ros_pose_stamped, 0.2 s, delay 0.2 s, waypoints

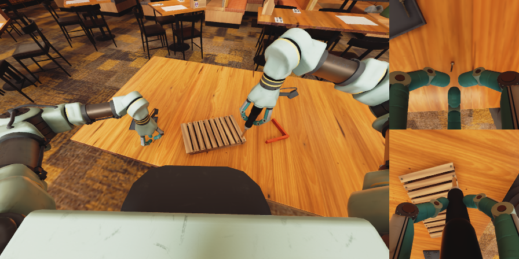R 436 -212 215, 0 0 -100, -87 50 0, 22, tips 0 -17 146, 20 11 147, -16 8 147. L 439 222 35, 0 0 -100, 18 -98 0, 14, tips 0 15 132, 13 -8 133, -13 -7 133. Base. Camera 99 1 596, 58 1 -81, 2 -100 0
right_pose: {position: {x: 0.4356, y: -0.2117, z: 0.2146}, orientation: {x: -0.499, y: 0.866, z: 0.000, w: 0.001}}
right_gripper: {position: 0.0225}
right_thumb: {thumb_x: 0.0000, thumb_y: -0.0169, thumb_z: 0.1460}
right_index: {index_x: 0.0199, index_y: 0.0112, index_z: 0.1468}
right_middle: {middle_x: -0.0160, middle_y: 0.0082, middle_z: 0.1470}
left_pose: {position: {x: 0.4389, y: 0.2218, z: 0.0349}, orientation: {x: -0.996, y: -0.088, z: 0.001, w: 0.001}}
left_gripper: {position: 0.0138}
left_thumb: {thumb_x: 0.0000, thumb_y: 0.0150, thumb_z: 0.1323}
left_index: {index_x: 0.0131, index_y: -0.0076, index_z: 0.1326}
left_middle: {middle_x: -0.0127, middle_y: -0.0071, middle_z: 0.1328}
base: {forward: 0.0000, left: 0.0000, turn_left: 0.000}

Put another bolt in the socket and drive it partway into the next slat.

right_pose: {position: {x: 0.4358, y: -0.2111, z: 0.2160}, orientation: {x: -0.500, y: 0.866, z: 0.001, w: 0.002}}
right_gripper: {position: 0.0075}
right_thumb: {thumb_x: 0.0020, thumb_y: 0.0020, thumb_z: 0.1360}
right_index: {index_x: -0.0101, index_y: -0.0049, index_z: 0.1268}
right_middle: {middle_x: 0.0100, middle_y: -0.0029, middle_z: 0.1310}
left_pose: {position: {x: 0.4375, y: 0.2276, z: 0.0035}, orientation: {x: -1.000, y: -0.016, z: 0.001, w: 0.000}}
left_gripper: {position: 0.0135}
left_thumb: {thumb_x: 0.0000, thumb_y: 0.0143, thumb_z: 0.1323}
left_index: {index_x: 0.0125, index_y: -0.0070, index_z: 0.1325}
left_middle: {middle_x: -0.0126, middle_y: -0.0071, middle_z: 0.1328}
base: {forward: -0.0001, left: -0.0002, turn_left: 0.000}
